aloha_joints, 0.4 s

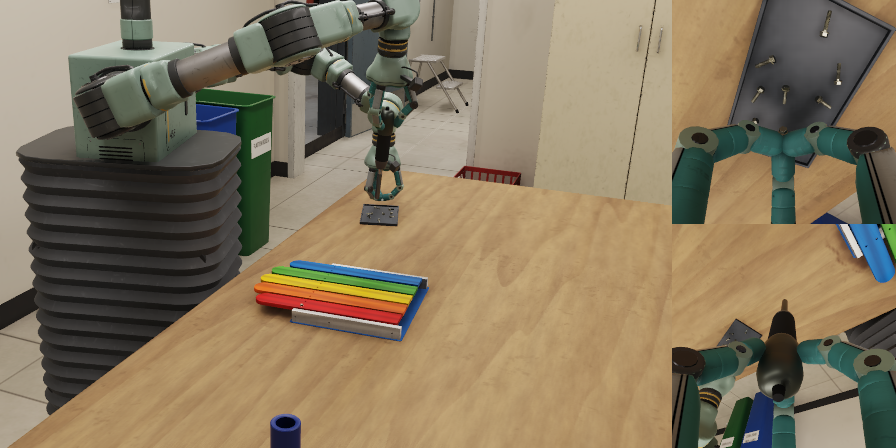R joints 114 5 -99 63 -90 105 15, 541 49 1075, -6 19 -98, -99 -17 3, 28, tips 0 -25 144, 18 10 143, -18 10 143. L joints 99 51 -124 86 -102 75 -116, 523 378 795, -1 -1 -100, -60 -80 1, 0, tips 0 6 133, 7 -4 133, -6 -4 133. Torso joints 308. Base. Camera 621 -1565 1421, -10 94 -34, 99 12 2
[1.725, 0.888, -2.164, 1.502, -1.784, 1.302, -2.033, 0.00, 0.000, 0.006, 0.133, 0.007, -0.004, 0.133, -0.006, -0.004, 0.133, 1.983, 0.080, -1.731, 1.102, -1.576, 1.833, 0.263, 0.20, 0.000, -0.025, 0.144, 0.018, 0.010, 0.143, -0.018, 0.010, 0.143, 0.308, 0.000, 0.000, 0.000]

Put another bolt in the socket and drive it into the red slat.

[1.678, 0.878, -2.158, 1.478, -1.789, 1.263, -2.021, 0.00, 0.000, 0.003, 0.131, 0.002, -0.001, 0.129, 0.000, -0.001, 0.128, 1.985, 0.080, -1.731, 1.102, -1.576, 1.834, 0.262, 0.09, -0.001, -0.010, 0.137, 0.003, 0.001, 0.134, -0.001, -0.002, 0.133, 0.308, 0.000, 0.000, 0.000]
